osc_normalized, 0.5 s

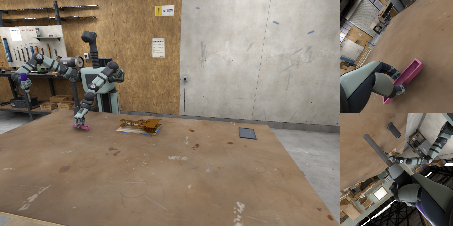R 584 -276 275, 93 34 -11, -35 93 -9, 0, tips 29 53 87, 17 30 59, 5 30 58, -8 27 53. L 642 134 26, 2 0 -100, -95 32 -2, 17, tips 13 -24 104, 20 -54 105, 5 -54 105, -8 -35 48. Base. Camera 1718 847 526, -94 -9 -34, -10 100 0

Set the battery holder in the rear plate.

[0.000, 0.000, 0.000, 0.000, 0.000, 0.000, 1.00, 0.000, 0.000, 0.000, 0.000, 0.000, 0.000, 0.000, 0.000, 0.000, 0.000, 0.000, 0.000, 0.004, 0.001, 0.190, 0.000, 0.000, 0.000, 0.93, 0.000, 0.000, 0.000, 0.000, 0.000, 0.000, 0.000, 0.000, 0.000, 0.000, 0.000, 0.000, 0.000, 0.000, 0.000]
